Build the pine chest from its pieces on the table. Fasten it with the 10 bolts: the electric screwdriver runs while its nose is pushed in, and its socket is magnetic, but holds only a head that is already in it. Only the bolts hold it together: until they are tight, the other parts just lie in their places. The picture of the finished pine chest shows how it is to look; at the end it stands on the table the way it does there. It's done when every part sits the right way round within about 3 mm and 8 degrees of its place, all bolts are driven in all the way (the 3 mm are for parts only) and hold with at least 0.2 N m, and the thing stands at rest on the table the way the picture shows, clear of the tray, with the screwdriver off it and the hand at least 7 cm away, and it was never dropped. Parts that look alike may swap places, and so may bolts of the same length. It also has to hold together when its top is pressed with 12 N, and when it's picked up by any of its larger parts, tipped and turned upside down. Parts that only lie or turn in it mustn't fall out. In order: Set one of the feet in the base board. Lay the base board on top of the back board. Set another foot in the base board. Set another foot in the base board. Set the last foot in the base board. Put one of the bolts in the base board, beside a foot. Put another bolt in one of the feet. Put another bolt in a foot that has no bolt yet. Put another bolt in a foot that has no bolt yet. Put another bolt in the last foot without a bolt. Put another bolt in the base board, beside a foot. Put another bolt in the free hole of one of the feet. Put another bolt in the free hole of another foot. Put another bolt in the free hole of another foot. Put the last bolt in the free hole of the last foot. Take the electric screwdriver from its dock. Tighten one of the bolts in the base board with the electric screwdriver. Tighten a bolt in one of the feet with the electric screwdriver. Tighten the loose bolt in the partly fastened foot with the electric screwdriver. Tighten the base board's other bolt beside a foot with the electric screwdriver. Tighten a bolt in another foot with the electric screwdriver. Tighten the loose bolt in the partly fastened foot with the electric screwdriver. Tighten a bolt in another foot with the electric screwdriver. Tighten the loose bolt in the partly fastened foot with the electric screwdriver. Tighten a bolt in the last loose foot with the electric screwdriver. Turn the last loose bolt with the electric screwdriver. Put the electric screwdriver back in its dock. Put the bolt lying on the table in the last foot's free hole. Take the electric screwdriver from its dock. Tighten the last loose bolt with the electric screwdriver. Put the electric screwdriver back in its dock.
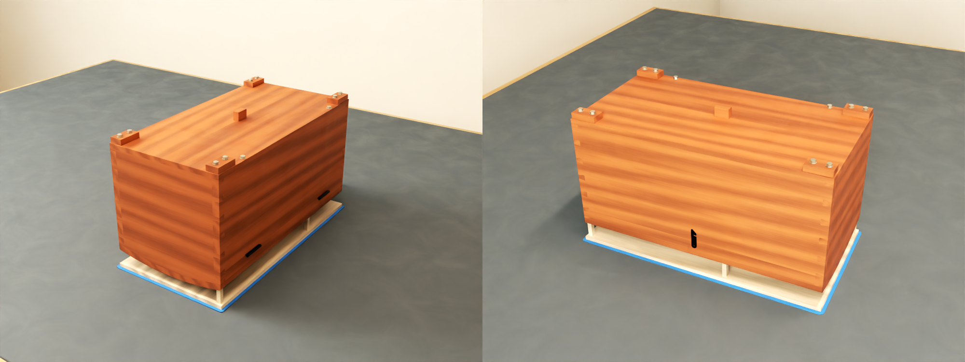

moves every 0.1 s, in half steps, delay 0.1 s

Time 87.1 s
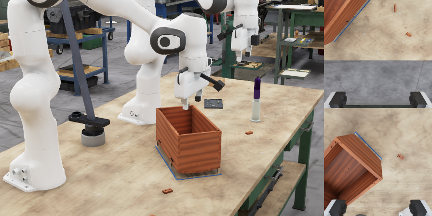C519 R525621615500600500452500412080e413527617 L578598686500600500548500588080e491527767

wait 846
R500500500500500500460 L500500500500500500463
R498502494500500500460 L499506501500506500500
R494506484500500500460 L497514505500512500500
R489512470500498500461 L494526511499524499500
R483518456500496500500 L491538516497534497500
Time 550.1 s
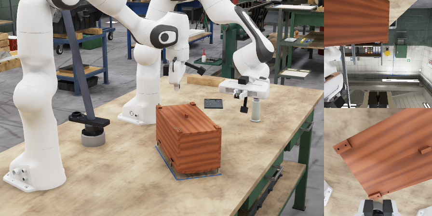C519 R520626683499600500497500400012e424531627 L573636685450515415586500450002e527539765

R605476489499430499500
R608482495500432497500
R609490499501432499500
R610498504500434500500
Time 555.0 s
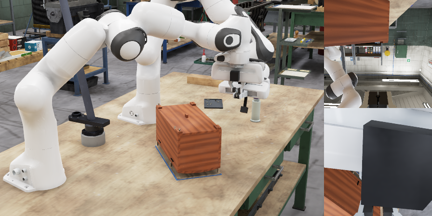C519 R573632684500600500592500462012e467566630 L573636685450515415586500449002e527539765

hold
hold
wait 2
R500500500500500500488
hold
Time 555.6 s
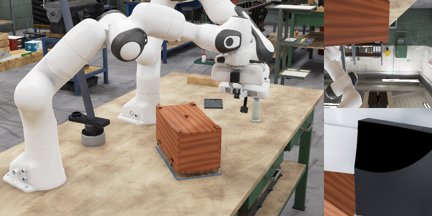C519 R573633684500600500592500462012e467566630 L573636685450515415586500449002e527539765

hold
hold
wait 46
L500500500500500500515
L500500500500500500508
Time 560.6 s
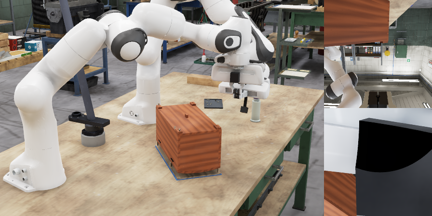C519 R573633684500600500592500462006e467566630 L573636685450515415586500449002e527539765

hold
hold
hold
hold
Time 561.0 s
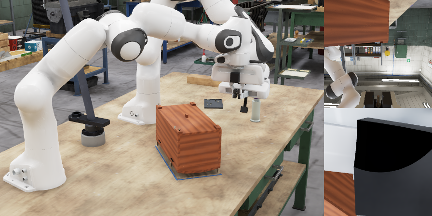C519 R573633684500600500592500462006e467566630 L573636685450515415586500449010e527539765

hold
L503500503
L504500507
R499498499 L509500516501500499500
L514498522506498498504
R496496493500496500500 L523494535513494494500
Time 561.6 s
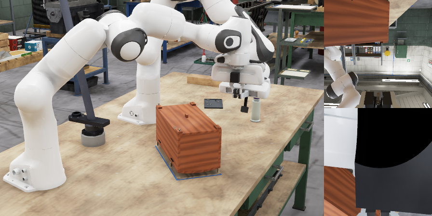C519 R573632684500600500592500462006e466565630 L574636687450516415586500450010e527539766

R494496487500490500500 L528492547520490490500
R490496477500480500500 L536488562529482485497
R486498467500468500500 L538486573538476482500
R480498451500456500500 L540482587544466483500
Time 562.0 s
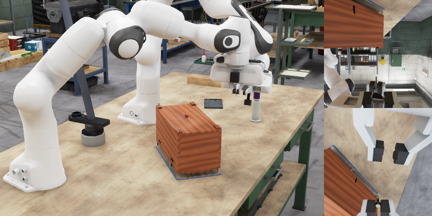C519 R571632681500600500596499472006e465561626 L581634698461535415591501459014e516533768

R473498436501444501500 L538482600548460484500
R467502427501432501500 L533482607549454489500
R465506419501422501500 L528484609547452493500
R464506414501418501500 L520488613543448497500
